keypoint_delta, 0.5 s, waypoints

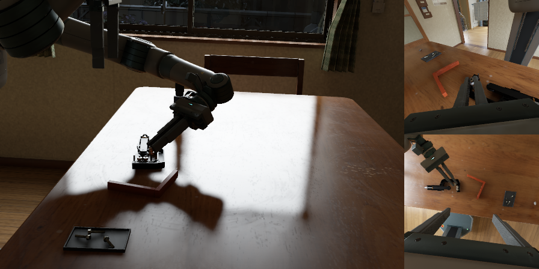R -210 182 1076, 0 100 0, -5 0 -100, 128. L -109 432 1196, -67 51 -54, -63 0 78, 13. Base. Camera 490, 1 31 95, 100 -4 0

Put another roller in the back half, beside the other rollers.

R500500500 L499502499508501489492501509 B500500500
